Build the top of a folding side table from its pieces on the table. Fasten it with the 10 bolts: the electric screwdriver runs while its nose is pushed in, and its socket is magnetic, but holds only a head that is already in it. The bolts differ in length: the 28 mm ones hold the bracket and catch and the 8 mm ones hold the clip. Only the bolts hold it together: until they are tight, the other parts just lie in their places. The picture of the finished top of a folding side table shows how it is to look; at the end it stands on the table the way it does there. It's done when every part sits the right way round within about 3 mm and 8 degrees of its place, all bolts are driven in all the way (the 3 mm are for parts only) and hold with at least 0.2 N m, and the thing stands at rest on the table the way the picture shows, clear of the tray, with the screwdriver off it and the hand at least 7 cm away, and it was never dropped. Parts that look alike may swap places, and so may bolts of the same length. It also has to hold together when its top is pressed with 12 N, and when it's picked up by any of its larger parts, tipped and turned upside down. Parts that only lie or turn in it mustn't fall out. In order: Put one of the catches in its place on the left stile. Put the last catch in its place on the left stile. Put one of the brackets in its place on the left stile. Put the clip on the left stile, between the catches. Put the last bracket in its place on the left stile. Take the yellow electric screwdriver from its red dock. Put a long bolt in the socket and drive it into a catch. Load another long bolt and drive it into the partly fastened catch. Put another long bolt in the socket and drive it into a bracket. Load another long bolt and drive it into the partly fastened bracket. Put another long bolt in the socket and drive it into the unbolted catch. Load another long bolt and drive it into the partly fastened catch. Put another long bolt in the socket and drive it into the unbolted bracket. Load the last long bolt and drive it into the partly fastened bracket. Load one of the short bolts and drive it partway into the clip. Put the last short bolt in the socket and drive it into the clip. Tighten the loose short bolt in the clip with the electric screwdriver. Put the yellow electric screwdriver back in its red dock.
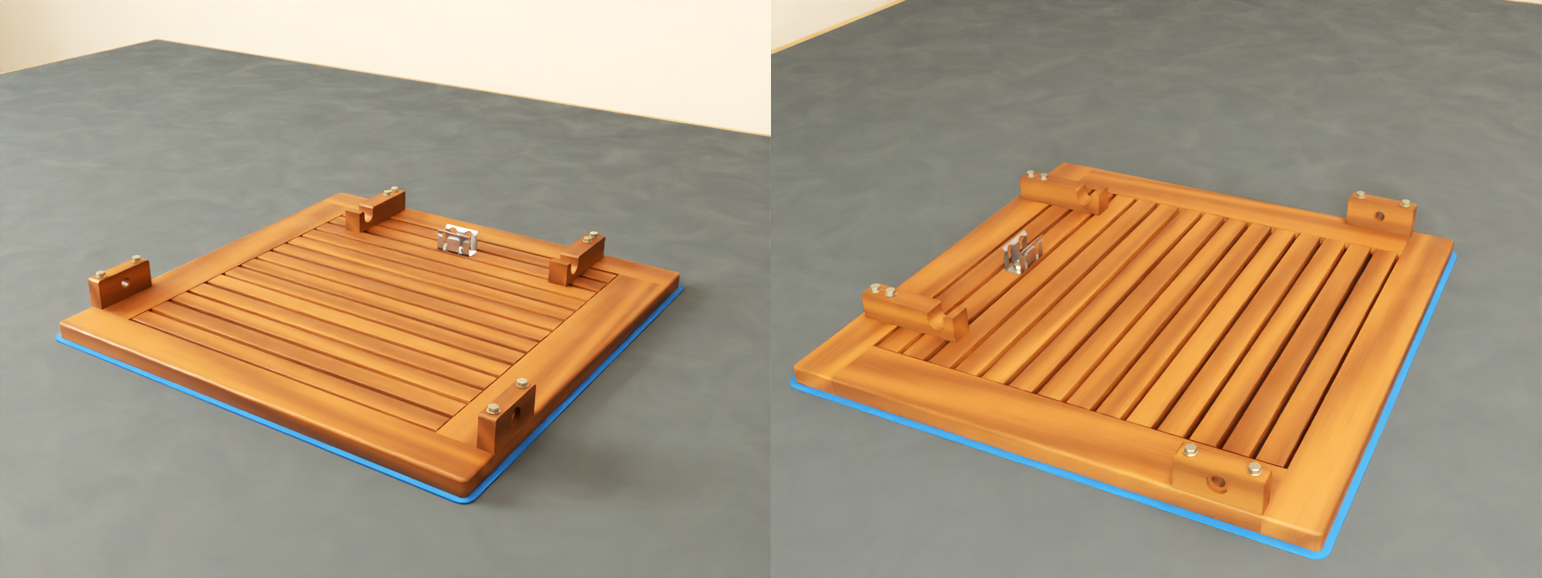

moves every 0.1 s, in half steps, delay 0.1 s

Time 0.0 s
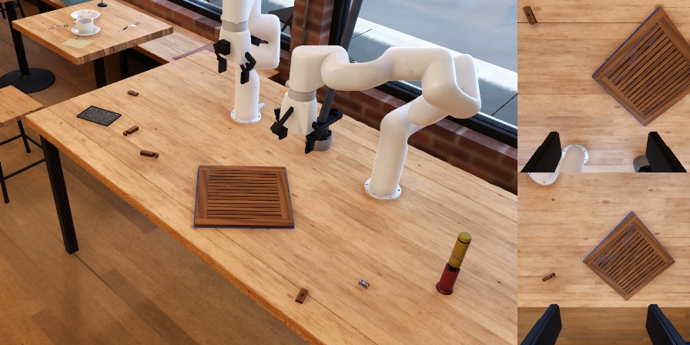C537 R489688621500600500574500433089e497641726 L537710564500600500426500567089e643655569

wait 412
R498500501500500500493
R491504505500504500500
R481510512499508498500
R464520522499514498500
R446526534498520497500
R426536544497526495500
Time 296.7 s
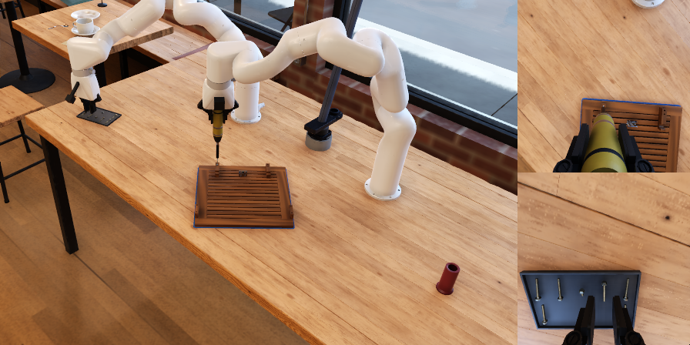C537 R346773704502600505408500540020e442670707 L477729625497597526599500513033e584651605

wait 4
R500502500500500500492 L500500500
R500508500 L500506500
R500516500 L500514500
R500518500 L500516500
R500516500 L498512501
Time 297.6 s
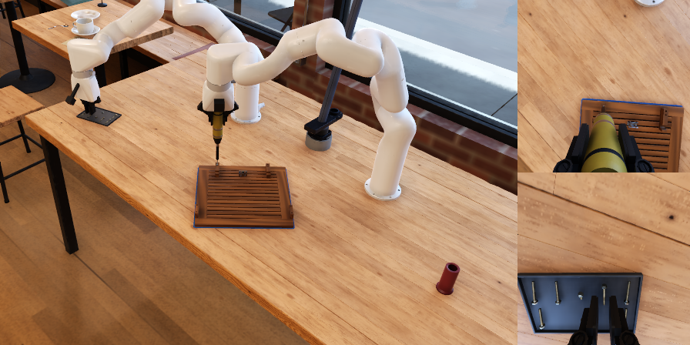C537 R346775704502600505408500540012e442671707 L477731625497597526599499513033e584652605

R499512498 L498506501
R500510500 L501506502
R499506498 L500504500
R498500501500500500488 L500502500
R500500500 L500502500
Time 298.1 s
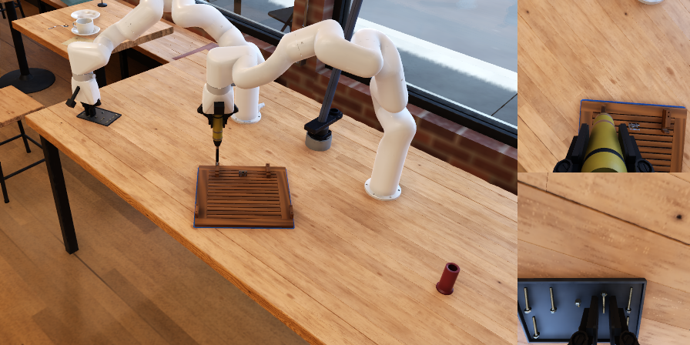C537 R345778704502600505408500540012e441672707 L477733626497597526599500513033e583652605

L500504500
hold
hold
hold
hold
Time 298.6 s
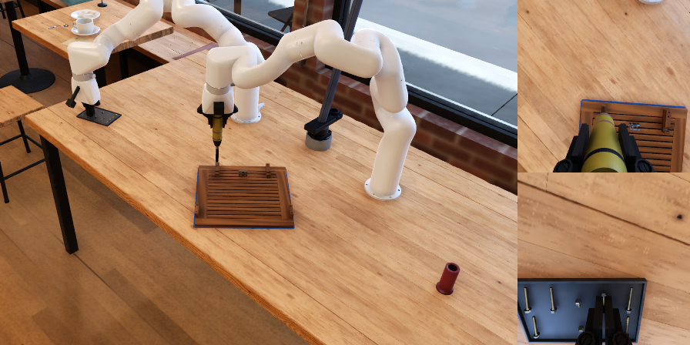C537 R345778704502600505408500540002e441672707 L477733626497597526599500513033e583652605

hold
hold
hold
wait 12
L502500499
L502496499
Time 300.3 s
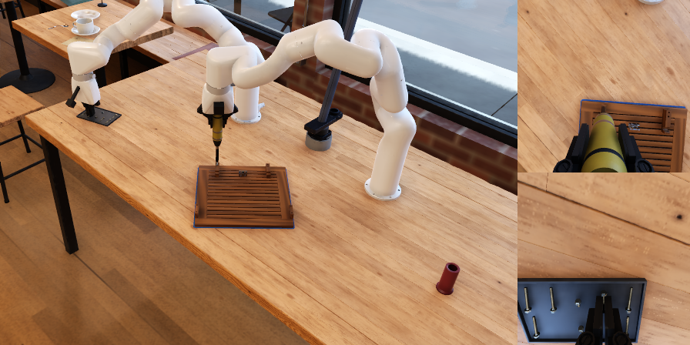C537 R345778704502600505408500540002e441672707 L477733626497597526599499513033e583652605

hold
hold
L500498500
L500500500
hold
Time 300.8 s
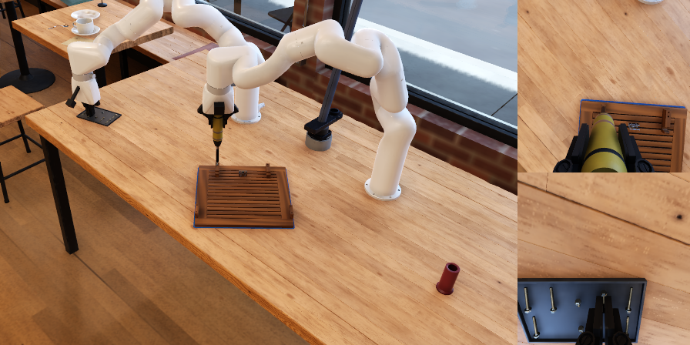C537 R345778704502600505408500540002e441672707 L477733626497597526599500513033e583652605

L500502500
hold
hold
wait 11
R500492500 L500504500
R502480499 L500506500
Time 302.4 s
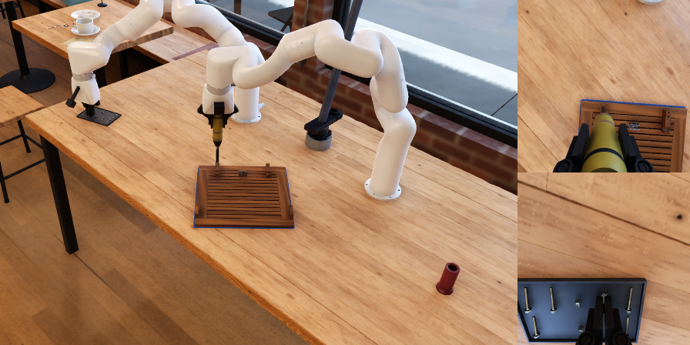C537 R345778704502600505408500540002e441672707 L477733626497597526599500513033e583652605

R504458495500498500500 L500510500
R511438491498496497500 L502510499
R531432478492486491500 L502510499
R558440464486474485500
R580458451480464479500 L500510500
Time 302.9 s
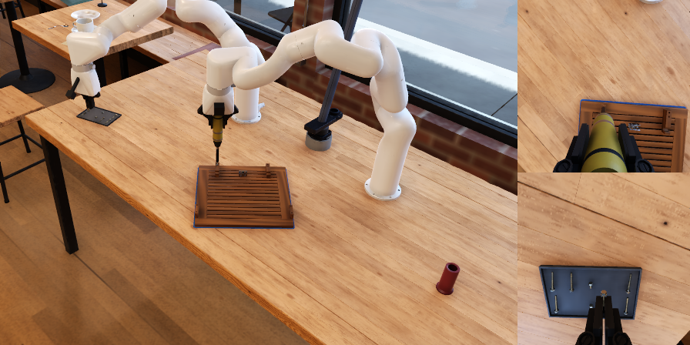C537 R348766702504600502407503536002e445666708 L477734626497597526599500513033e583652605

R585464443477460479500
R588462441473460479500
R592462436470458478500 L503510501
R593466438470458481500
R591470439468460482500
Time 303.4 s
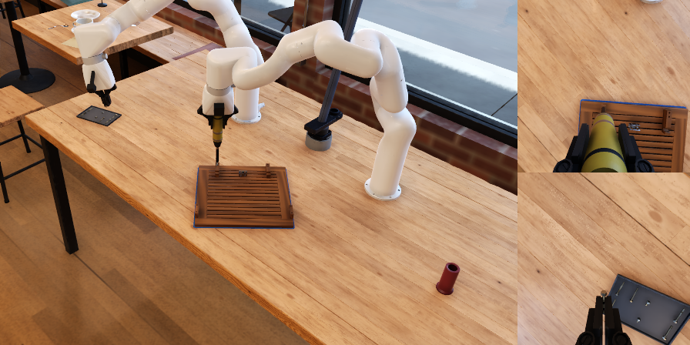C537 R370756688522597487403523499002e455657711 L477734626497597526599500513033e583652605

R593476438466462483500 L500510500
R593484438464462484500
R595488434462462488500
R594490432462464488500
R598494430460466489500
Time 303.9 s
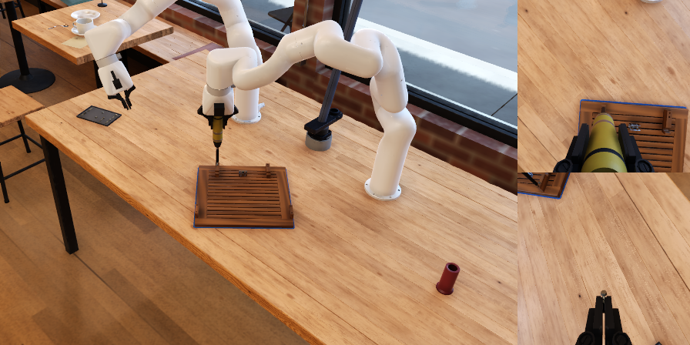C537 R394750672541586471413528459002e462651713 L477734626497597526599500513033e583652605

R595504434460468492500 L502510499
R594508439458470493500
R591506441461472494500
R575504451465478496500
R563504457470482497500
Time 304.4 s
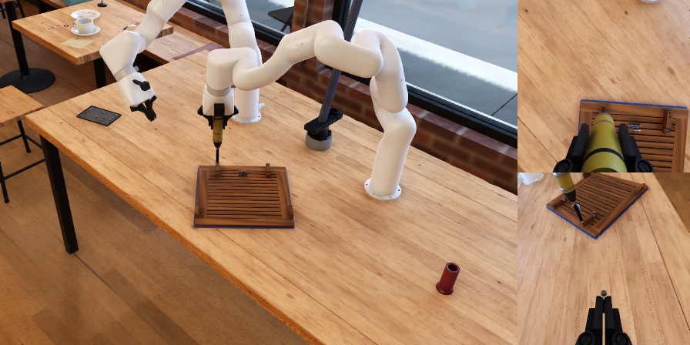C537 R418750655557570457431512428002e467649713 L477734625497597526599500513033e583652604

R543504471477488498500
R526502481487492498500
R513502494494496499500
R505500497497498499500 L500510500
hold
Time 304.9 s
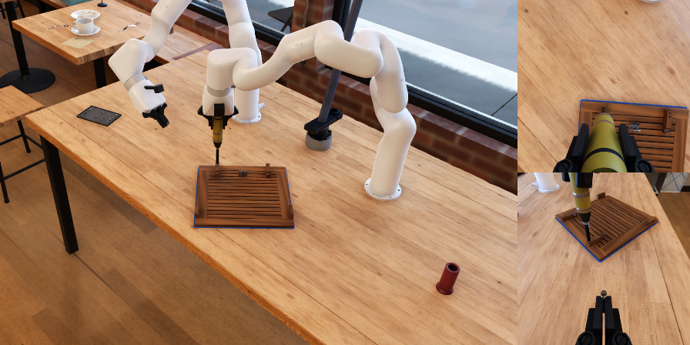C537 R429750648563561452439500420002e468649712 L477735625497597526599500513033e583652604

L500512500
hold
hold
hold
hold
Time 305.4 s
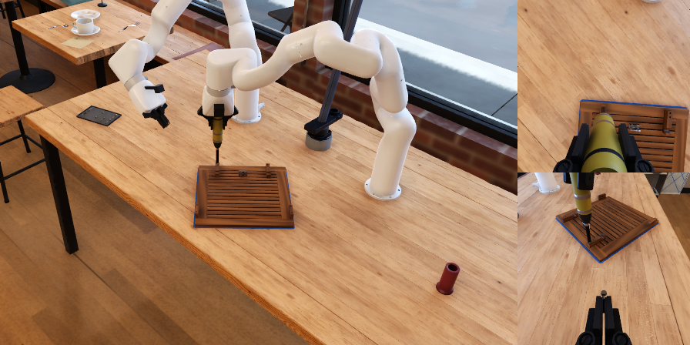C537 R429750648563561452440500420002e467649713 L477735626497597526599500513033e583652604

hold
hold
L500510500
hold
hold
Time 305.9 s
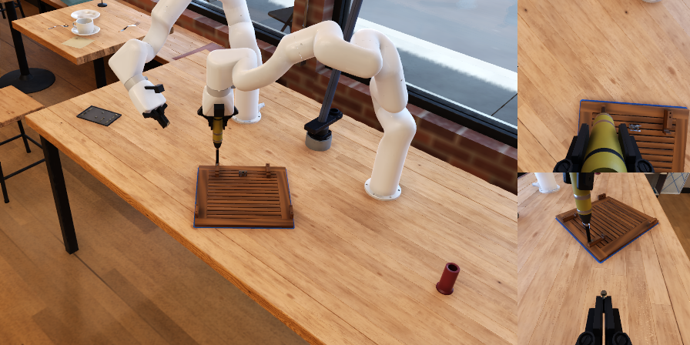C537 R429750648563561452440500420002e467649713 L477735626497597526599499513033e583652604

L501510502
hold
hold
L502510499
hold
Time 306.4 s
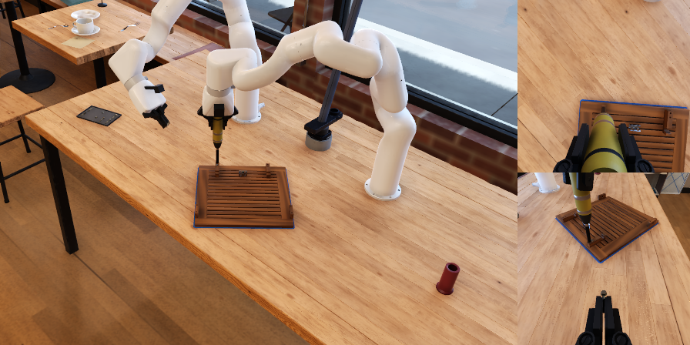C537 R429750648563561452440500420002e467649713 L477735626497597526599500513033e583652605

L502510499
hold
hold
hold
L500510500
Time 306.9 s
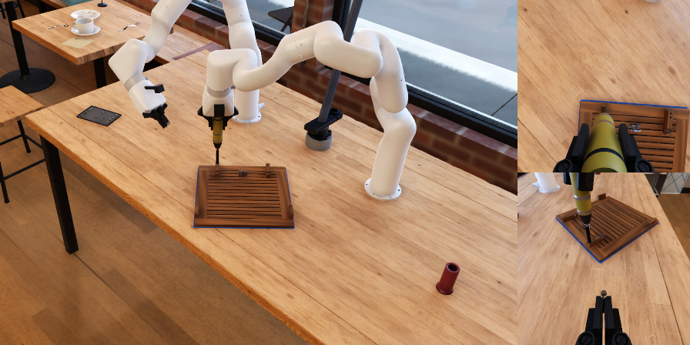C537 R429750648563561452440500420002e467649713 L477735626497597526599500513033e583652604

hold
L502510499
L502510499
hold
hold
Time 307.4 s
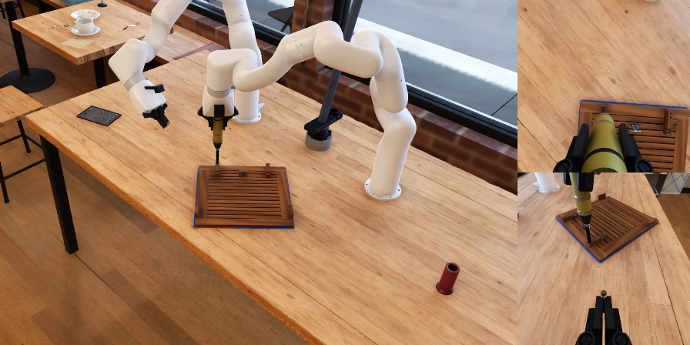C537 R429750648563561452440500420002e467649713 L477736626497597526599500513033e583652604

hold
L502510499
hold
hold
hold
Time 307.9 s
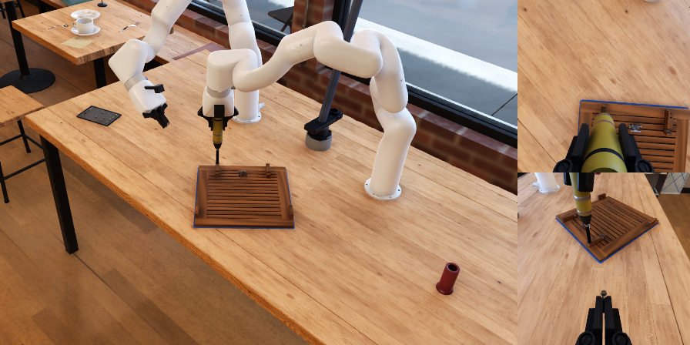C537 R429750648563561452440500420002e467649713 L477736626497597526599500513033e583652604

hold
hold
hold
hold
hold
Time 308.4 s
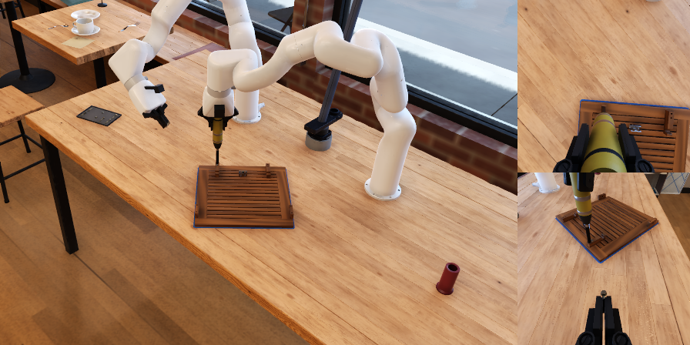C537 R429750648563561452440500420002e467649713 L477736625497597526599500513033e583652605

hold
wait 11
L500506500
L500498500
L500492500
L500488500
